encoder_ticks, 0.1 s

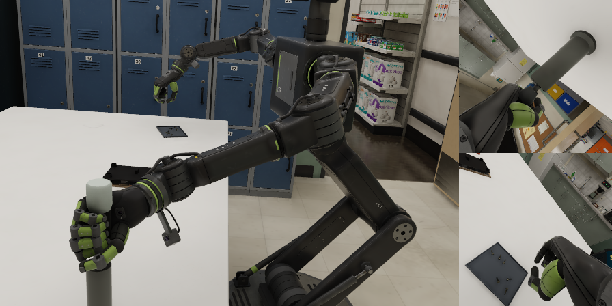R joints 34 97 -49 92 116 -43 -34, 413 -521 107, 0 0 -100, 94 34 0, 1, tips 18 35 106, 18 59 108, 7 44 75, -10 40 66, -21 39 60. L joints 77 62 -99 59 -4 -40 14, 608 699 157, 17 98 -6, -96 18 19, 0, tips 35 -64 103, 20 -38 71, 5 -37 71, -10 -34 69, -22 -33 68. Torso joints 348. Base. Camera 553 1269 507, -22 -92 -31, -98 21 7
2433,3153,1495,3098,3367,1564,1656,1,18,35,106,18,59,108,7,44,75,-10,40,66,-21,39,60,2926,2751,921,2716,1998,1596,2208,0,35,-64,103,20,-38,71,5,-37,71,-10,-34,69,-22,-33,68,348,0,0,2048

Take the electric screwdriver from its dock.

2433,3152,1496,3097,3366,1563,1656,1,17,35,106,18,58,108,6,44,75,-10,40,66,-21,39,60,2962,2769,928,2744,2041,1593,2146,0,34,-68,100,22,-47,58,6,-41,58,-10,-43,52,-22,-40,49,348,0,0,2048
